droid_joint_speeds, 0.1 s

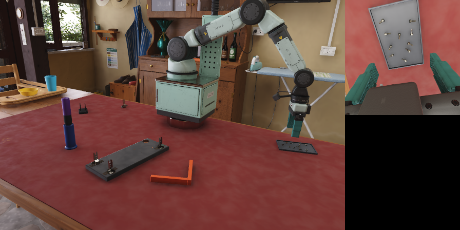R joints -86 57 5 87 -8 36 -11, 3 515 841, 0 -1 -100, 96 28 0, 94. Camera 1125 572 1240, -82 -47 -33, -51 86 2

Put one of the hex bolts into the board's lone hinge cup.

[0.12, -0.17, 0.05, 0.48, 0.02, -0.85, 0.01, 0.43]
